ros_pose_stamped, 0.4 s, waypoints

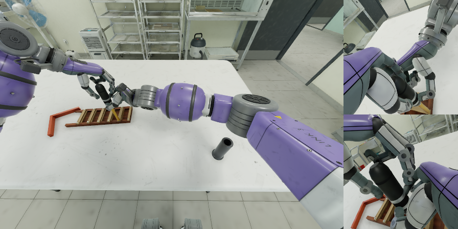R 527 271 902, -21 85 -48, 97 23 0, 14, tips 17 26 107, 17 66 108, 7 45 63, -10 43 56. L 532 262 953, -2 -6 -100, -65 76 -3, 39, tips 15 -20 125, 24 -73 125, 7 -73 126, -10 -40 65. Base. Head 0 50. Camera 183 0 1237, 64 0 -77, 0 -100 0
right_pose: {position: {x: 0.5270, y: 0.2713, z: 0.9015}, orientation: {x: -0.533, y: -0.674, z: -0.316, w: 0.402}}
right_gripper: {position: 0.0141}
right_thumb: {thumb_x: 0.0170, thumb_y: 0.0262, thumb_z: 0.1068}
right_index: {index_x: 0.0173, index_y: 0.0660, index_z: 0.1078}
right_middle: {middle_x: 0.0066, middle_y: 0.0447, middle_z: 0.0629}
right_ring: {ring_x: -0.0102, ring_y: 0.0434, ring_z: 0.0557}
left_pose: {position: {x: 0.5318, y: 0.2619, z: 0.9526}, orientation: {x: 0.347, y: -0.937, z: 0.023, w: 0.022}}
left_gripper: {position: 0.0386}
left_thumb: {thumb_x: 0.0153, thumb_y: -0.0196, thumb_z: 0.1245}
left_index: {index_x: 0.0239, index_y: -0.0730, index_z: 0.1251}
left_middle: {middle_x: 0.0065, middle_y: -0.0733, middle_z: 0.1256}
left_ring: {ring_x: -0.0097, ring_y: -0.0398, ring_z: 0.0654}
base: {forward: 0.0000, left: 0.0000, turn_left: 0.000}
head: {pan: 0.000, tilt: 0.873}

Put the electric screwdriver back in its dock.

right_pose: {position: {x: 0.5274, y: 0.2710, z: 0.9013}, orientation: {x: -0.533, y: -0.674, z: -0.316, w: 0.401}}
right_gripper: {position: 0.0000}
right_thumb: {thumb_x: 0.0170, thumb_y: 0.0451, thumb_z: 0.0979}
right_index: {index_x: 0.0219, index_y: 0.0456, index_z: 0.0953}
right_middle: {middle_x: 0.0066, middle_y: 0.0446, middle_z: 0.0635}
right_ring: {ring_x: -0.0102, ring_y: 0.0428, ring_z: 0.0558}
left_pose: {position: {x: 0.5309, y: 0.2623, z: 0.9485}, orientation: {x: 0.348, y: -0.937, z: 0.012, w: 0.013}}
left_gripper: {position: 0.0385}
left_thumb: {thumb_x: 0.0154, thumb_y: -0.0194, thumb_z: 0.1243}
left_index: {index_x: 0.0239, index_y: -0.0731, index_z: 0.1258}
left_middle: {middle_x: 0.0066, middle_y: -0.0732, middle_z: 0.1256}
left_ring: {ring_x: -0.0097, ring_y: -0.0399, ring_z: 0.0657}
base: {forward: 0.0000, left: 0.0001, turn_left: 0.000}
